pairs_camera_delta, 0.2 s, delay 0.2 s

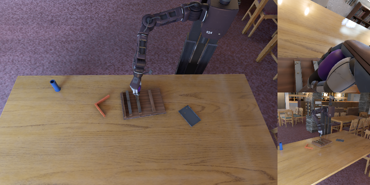R -2 -9 1187, 13 58 81, -46 75 -47, 30, tips 13 17 104, 19 60 105, 5 60 105, -8 34 55, -18 33 49. Base. Camera 1180, 2 -52 -85

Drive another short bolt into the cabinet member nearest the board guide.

position x=+0 y=+1 z=+3 rotation rx=+0.1 ry=-0.1 rz=+0.0 grip=-23 thumb thumb_x=+1 thumb_y=+20 thumb_z=-5 index index_x=-1 index_y=-9 index_z=-2 middle middle_x=-1 middle_y=-9 middle_z=-3 ring ring_x=+0 ring_y=+0 ring_z=-2 little little_x=+0 little_y=+0 little_z=-1 | base forward=+0 left=+0 turn_left=+0.0
